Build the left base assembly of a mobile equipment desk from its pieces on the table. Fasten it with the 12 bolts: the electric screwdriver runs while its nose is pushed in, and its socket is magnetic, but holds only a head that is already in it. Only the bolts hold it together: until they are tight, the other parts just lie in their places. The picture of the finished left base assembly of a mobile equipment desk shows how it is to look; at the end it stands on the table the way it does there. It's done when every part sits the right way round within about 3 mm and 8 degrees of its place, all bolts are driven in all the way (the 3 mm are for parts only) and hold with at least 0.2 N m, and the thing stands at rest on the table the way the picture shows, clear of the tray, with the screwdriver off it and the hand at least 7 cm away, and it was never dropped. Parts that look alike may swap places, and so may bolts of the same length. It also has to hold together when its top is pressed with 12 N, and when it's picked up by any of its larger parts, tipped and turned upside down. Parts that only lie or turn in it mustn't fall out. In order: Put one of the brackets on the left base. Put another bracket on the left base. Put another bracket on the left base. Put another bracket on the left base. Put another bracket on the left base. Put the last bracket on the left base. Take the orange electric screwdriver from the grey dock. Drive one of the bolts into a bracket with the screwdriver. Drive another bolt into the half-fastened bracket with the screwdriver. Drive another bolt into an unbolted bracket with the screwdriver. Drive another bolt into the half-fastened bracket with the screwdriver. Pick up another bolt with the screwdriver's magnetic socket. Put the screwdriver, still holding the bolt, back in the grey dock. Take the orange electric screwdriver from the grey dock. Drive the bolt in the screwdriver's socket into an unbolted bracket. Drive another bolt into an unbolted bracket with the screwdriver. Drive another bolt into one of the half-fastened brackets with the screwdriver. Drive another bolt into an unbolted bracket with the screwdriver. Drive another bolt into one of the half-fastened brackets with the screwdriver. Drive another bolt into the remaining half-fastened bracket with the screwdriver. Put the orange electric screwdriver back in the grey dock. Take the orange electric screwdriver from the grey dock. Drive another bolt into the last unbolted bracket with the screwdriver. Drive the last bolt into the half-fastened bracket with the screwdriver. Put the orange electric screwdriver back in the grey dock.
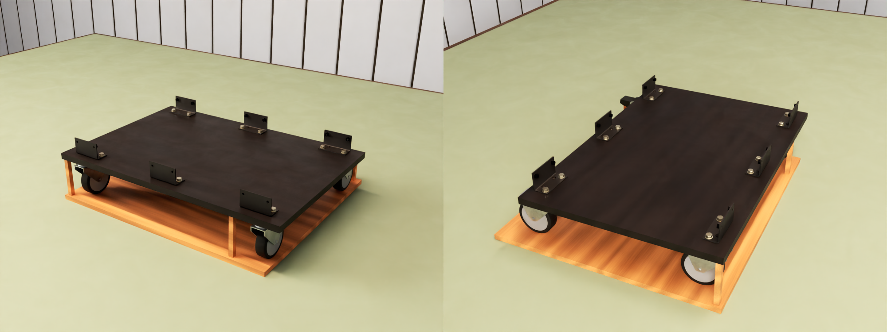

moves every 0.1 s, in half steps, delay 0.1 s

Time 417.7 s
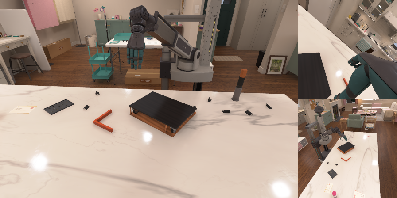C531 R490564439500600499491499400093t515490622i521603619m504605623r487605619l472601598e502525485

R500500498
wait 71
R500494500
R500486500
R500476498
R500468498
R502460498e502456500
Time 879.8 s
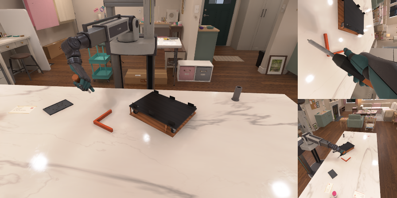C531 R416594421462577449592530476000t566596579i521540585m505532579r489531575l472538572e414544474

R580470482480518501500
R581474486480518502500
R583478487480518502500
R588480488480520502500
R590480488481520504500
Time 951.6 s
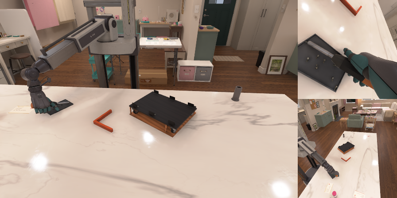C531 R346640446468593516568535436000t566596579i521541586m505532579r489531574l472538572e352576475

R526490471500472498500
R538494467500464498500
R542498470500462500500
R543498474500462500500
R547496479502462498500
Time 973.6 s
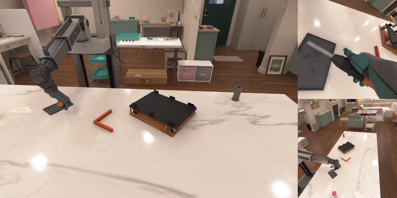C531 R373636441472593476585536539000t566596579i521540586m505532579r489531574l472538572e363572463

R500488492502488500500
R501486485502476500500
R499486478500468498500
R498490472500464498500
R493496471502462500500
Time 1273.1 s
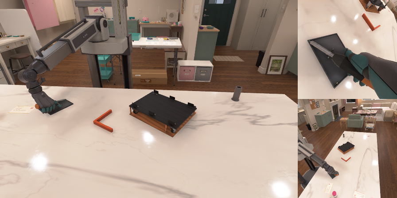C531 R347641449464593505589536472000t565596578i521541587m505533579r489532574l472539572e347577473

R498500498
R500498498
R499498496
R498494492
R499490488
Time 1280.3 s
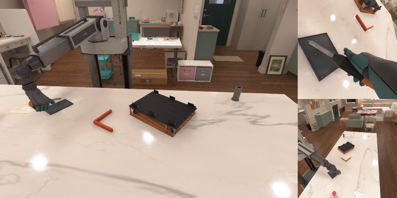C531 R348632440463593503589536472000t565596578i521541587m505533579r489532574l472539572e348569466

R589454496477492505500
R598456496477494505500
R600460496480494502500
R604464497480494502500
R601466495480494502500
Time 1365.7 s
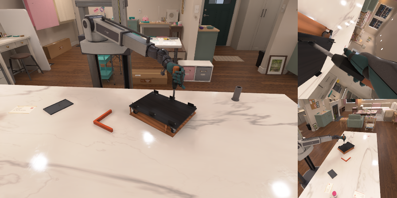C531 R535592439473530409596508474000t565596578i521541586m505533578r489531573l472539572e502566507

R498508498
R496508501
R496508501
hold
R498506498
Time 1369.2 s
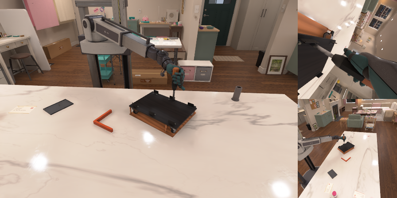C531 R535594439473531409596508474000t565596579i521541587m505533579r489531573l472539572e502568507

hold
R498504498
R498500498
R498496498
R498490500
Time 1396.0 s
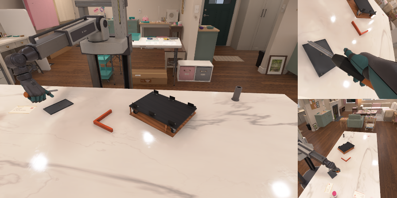C531 R346618440463593503589536473000t565596579i521541586m505533579r489531573l472539572e347557466

hold
B500502500
B499506500
B499513500
B498519500
B497526500
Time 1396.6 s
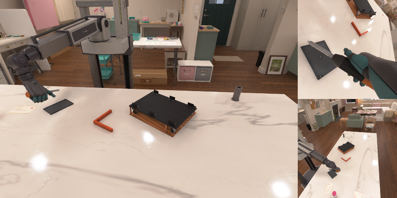C531 R350618440464593503589536473000t565596579i521541586m505533579r489531573l472539572e350557466

B496532500
B496537500
B496542500
B495547500
B494552500
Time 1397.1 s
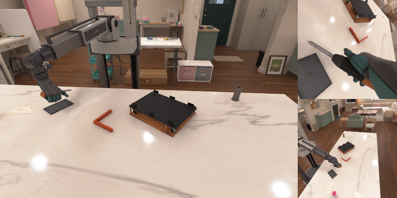C531 R370618440464593503589536473000t565596579i521541586m505533579r489531573l472539572e368557466

B494556500
B494558500
B493561500
B493564500
B493565500
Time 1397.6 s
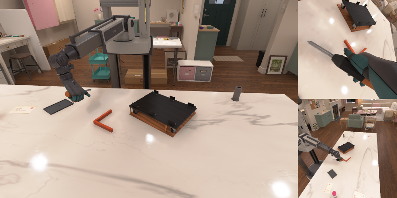C531 R405618441464593503589536473000t565596579i521541586m505533579r489531573l472539572e406557467

B493565500
B493565500
B493566500
B493565500
B493562500
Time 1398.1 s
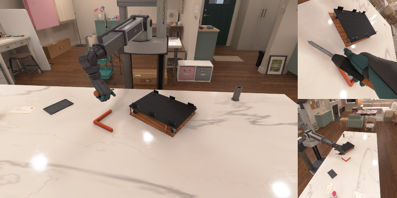C531 R438618441463593503589536473000t565596579i521541586m505533579r489531573l472539572e435557467

B493559500
B494557500
B494553500
R500498498 B494549500
B495544500
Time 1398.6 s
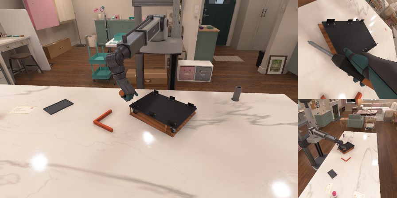C531 R469618442463593503589536473000t565596579i521541586m505533579r489531573l472539572e467557468

B496539500
B497533500
B497527500
B497521500
B498515500
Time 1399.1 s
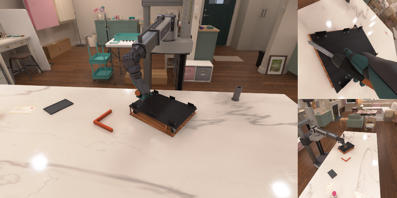C531 R487618442463593503589536473000t565596579i521541586m505533579r489531573l472539572e487557468

B499508500
hold
hold
hold
hold
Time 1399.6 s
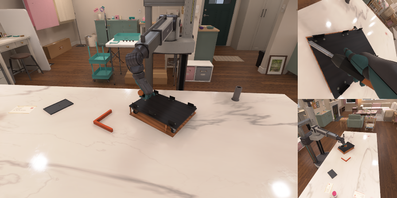C531 R490618443463593503589536473000t565596579i521541586m505533579r489531573l472539572e491557468

hold
hold
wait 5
R500498498
R502492491
R504484483496502501500
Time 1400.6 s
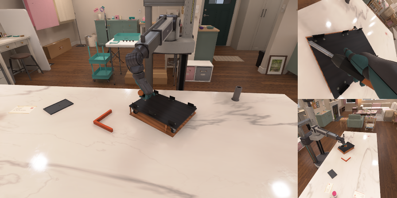C531 R490618442463593503589536473000t565596579i521541586m505533579r489531573l472539572e491557468

R504466474482508504500
R505448466471512507500
R509440457465512510500
R511442450466514512500
R514446445466514512500
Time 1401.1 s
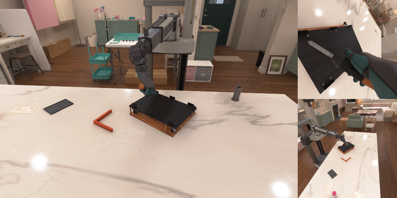C531 R492606432458590487584534458000t565596579i521541586m505533579r489531573l472539572e495550471

R516452445466512514500
R522456442466512514500
R527460438466514514500
R531464440467514516500
R536468441467512518500
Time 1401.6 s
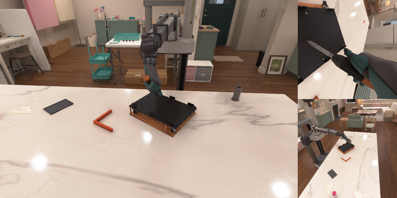C531 R497594416444576468573527438000t565596579i521541586m505533579r489531573l472539572e507544472

R539470444467512518500
R537474448468514520500
R537480455468514520500
R536486459468512520500
R536490469470512521500
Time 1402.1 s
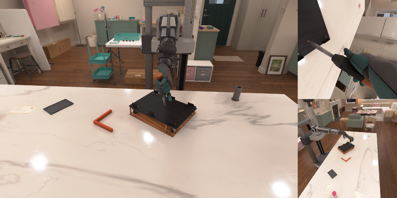C531 R507586401426551456559517421000t565596579i521541586m505533579r489531573l472539572e528550468

R536496477472512521500
R533500484474510520500
R530504489479508517500
R519504492488506509500
R509506494495502503500
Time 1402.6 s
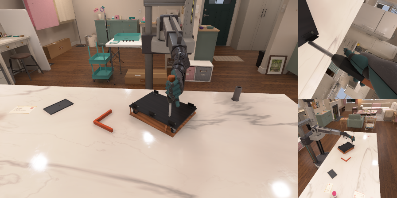C531 R515585397417531454550508414000t565596579i521541586m505533579r489531573l472539571e540559467

hold
R500500498
hold
hold
hold
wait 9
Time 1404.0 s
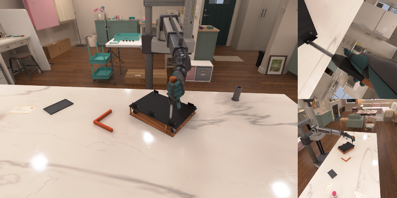C531 R516586396416529454550508414000t565596579i521541586m505533579r489531573l472539571e542561467

hold
hold
hold
hold
hold
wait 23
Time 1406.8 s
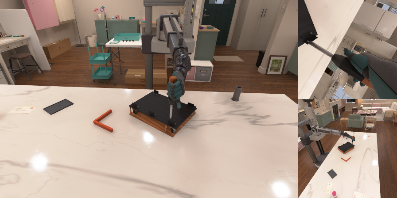C531 R516586396416529454550508414000t565596579i521541586m505533579r489531573l472539571e542561467

hold
hold
hold
hold
hold
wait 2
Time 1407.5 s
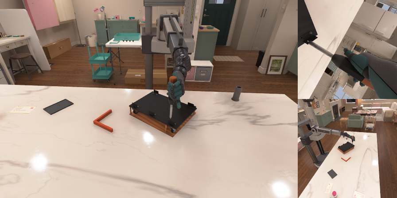C531 R516586396416529454550508414000t565596579i521541586m505533579r489531573l472539571e542561467

hold
hold
hold
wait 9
R498500500
R496504501
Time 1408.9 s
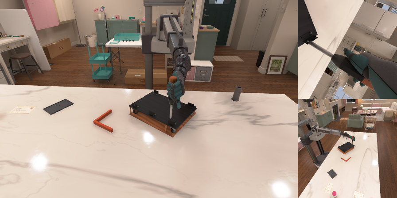C531 R516586396416529454550508414000t565596579i521541586m505533579r489531573l472539571e542561467

R496506501
R498508500
R498510500
R498510500
R498510498
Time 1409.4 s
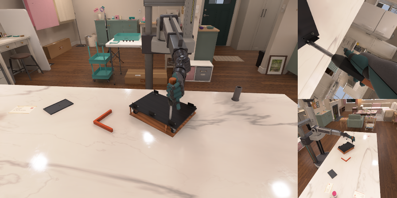C531 R515588396416529454550508414000t565596579i521541586m505533579r489531573l472539571e542563467

R500510498
R500510500
R498508502
R497508505
R499504504
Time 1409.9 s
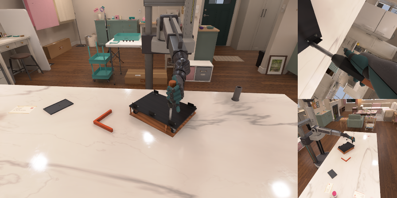C531 R515591396416529454550508414000t565596579i521541586m505533579r489531573l472539571e542565467

R501502504
R500500498
R494498493
R494498493
R499500494
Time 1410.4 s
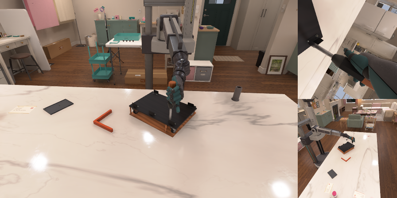C531 R515591396416529454550508414000t565596579i521541586m505533579r489531573l472539571e542566467

R502500498
R503500503
R500498508
R496498509
R494500508
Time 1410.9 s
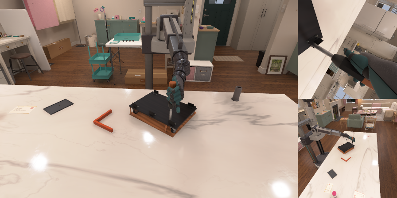C531 R516592396416529454550508414000t565596579i521541586m505533579r489531573l472539571e542566467

R494500499
R494500493
R496498491
R500500492502500500500
R505500495
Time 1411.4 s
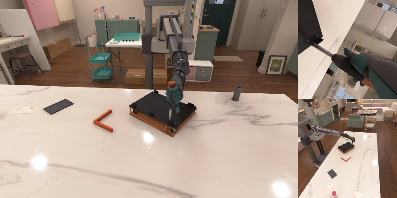C531 R515592396416530454550507414000t565596579i521541586m505533579r489531573l472539571e541566466

R502500502
R499500506
R498500509
R497498503
R497498497
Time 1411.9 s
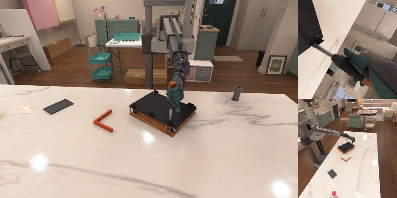C531 R515592396416529454550508414000t565596579i521541586m505533579r489531573l472539571e542566467

R497502495
R498504498
R498504500
R498506500
R498508500
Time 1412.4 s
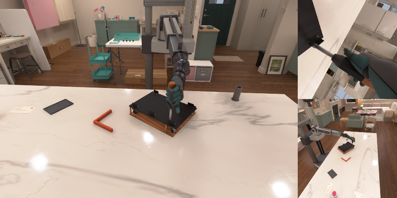C531 R515592396416530455550508414000t565596579i521541586m505533579r489531573l472539571e542566466

R498508500
R498508500
R498508500
hold
R500506498r500500495
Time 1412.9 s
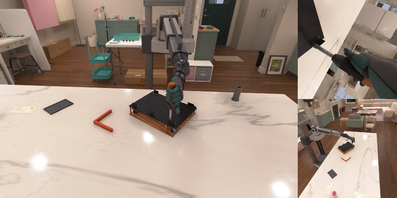C531 R515593396416530455550508414000t565596579i521541586m505533579r489531573l472539571e542567467

R500508498
hold
hold
hold
R500506498
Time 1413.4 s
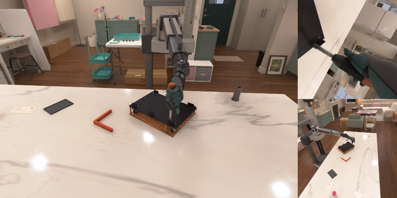C531 R515594396416530455550508414000t565596579i521541586m505533579r489531573l472539571e542567466

hold
R498506498
hold
hold
hold
